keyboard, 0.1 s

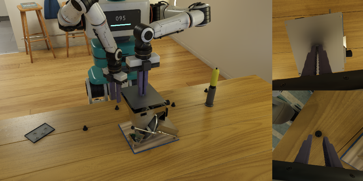R -103 686 1008, 0 100 1, 75 0 -66, 30. L 28 531 832, -1 100 -1, 92 1 39, 6. Base. Camera 753, 0 53 85, 100 0 0

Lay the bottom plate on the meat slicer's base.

L> a1 f1 x6
